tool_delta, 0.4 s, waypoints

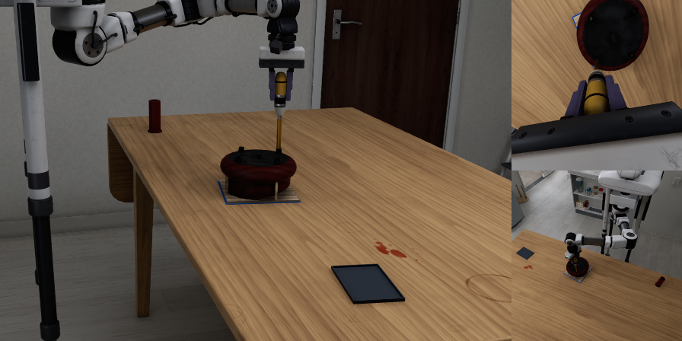R 72 344 1782, 1 100 0, -100 1 -3, 29. Base. Camera 1347, 1 29 96, 100 -3 0

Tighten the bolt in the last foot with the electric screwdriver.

R501500505500500500487 B500500500
